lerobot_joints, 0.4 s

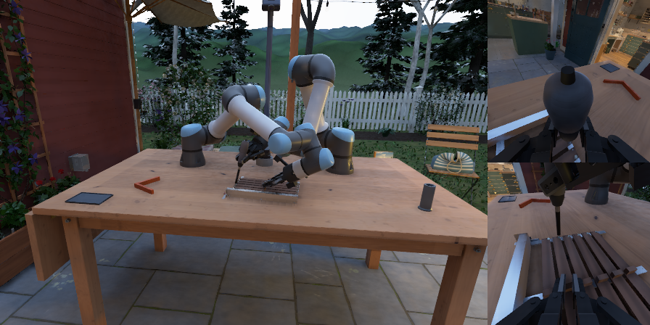R joints 45 57 54 55 110 -13, 439 33 47, -32 -79 -53, -93 38 1, 10. L joints 42 28 132 222 89 11, 407 -83 149, 64 -61 -47, -60 -78 18, 29. Camera 1563 51 470, -95 -11 -28, -11 99 1
{"right_j1.pos": 44.9, "right_j2.pos": 56.7, "right_j3.pos": 54.3, "right_j4.pos": 55.1, "right_j5.pos": 109.7, "right_j6.pos": -12.9, "right_grip.pos": 11, "left_j1.pos": 42.1, "left_j2.pos": 27.9, "left_j3.pos": 131.7, "left_j4.pos": 222.0, "left_j5.pos": 88.5, "left_j6.pos": 11.3, "left_grip.pos": 34}

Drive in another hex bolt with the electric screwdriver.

{"right_j1.pos": 44.8, "right_j2.pos": 56.8, "right_j3.pos": 54.9, "right_j4.pos": 55.9, "right_j5.pos": 109.7, "right_j6.pos": -13.1, "right_grip.pos": 10, "left_j1.pos": 42.2, "left_j2.pos": 28.6, "left_j3.pos": 131.7, "left_j4.pos": 222.6, "left_j5.pos": 88.6, "left_j6.pos": 11.4, "left_grip.pos": 0}
